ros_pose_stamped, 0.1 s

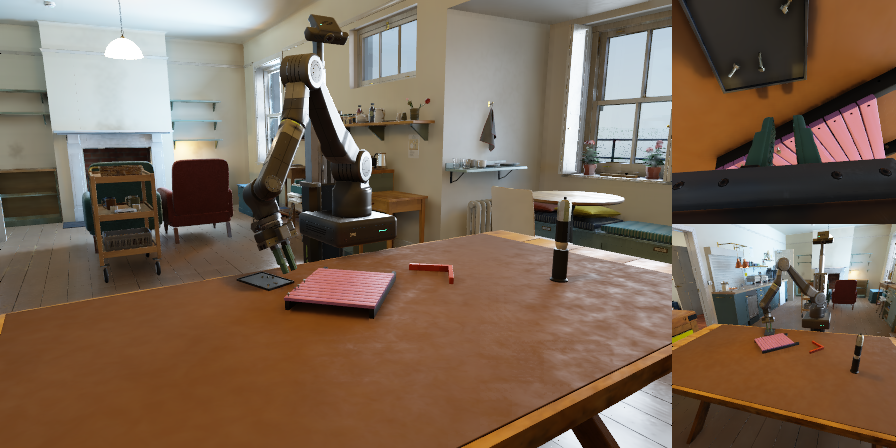R 332 -391 58, 33 22 -92, -28 95 13, 19. Base. Camera 1463 -921 415, -84 51 -19, 52 85 -1
pose: {position: {x: 0.3316, y: -0.3914, z: 0.0576}, orientation: {x: -0.127, y: 0.971, z: 0.089, w: 0.184}}
gripper: {position: 0.0190}
base: {forward: 0.0000, left: 0.0000, turn_left: 0.000}

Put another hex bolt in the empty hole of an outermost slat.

pose: {position: {x: 0.3111, y: -0.3999, z: 0.0547}, orientation: {x: -0.039, y: 0.950, z: 0.073, w: 0.301}}
base: {forward: 0.0000, left: -0.0001, turn_left: 0.000}
